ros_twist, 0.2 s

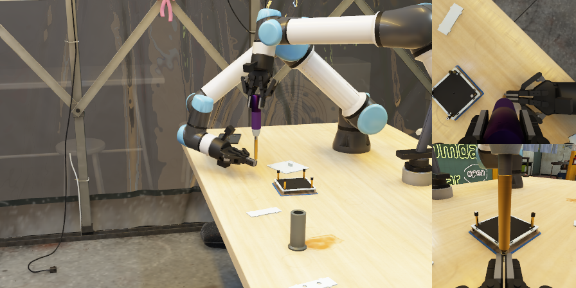R 547 -136 64, -70 69 -19, 71 71 0, 1. L 530 -117 276, 19 19 -96, 71 -71 0, 32. Camera 979 1712 656, -16 -95 -27, -99 17 -1

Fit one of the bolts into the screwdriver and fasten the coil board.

right_twist: {linear: {x: 0.000, y: 0.000, z: 0.000}, angular: {x: 0.00, y: 0.00, z: 0.00}}
right_gripper: {position: 0.000}
left_twist: {linear: {x: 0.004, y: -0.003, z: -0.005}, angular: {x: 0.00, y: 0.00, z: 0.00}}
left_gripper: {position: 0.000}
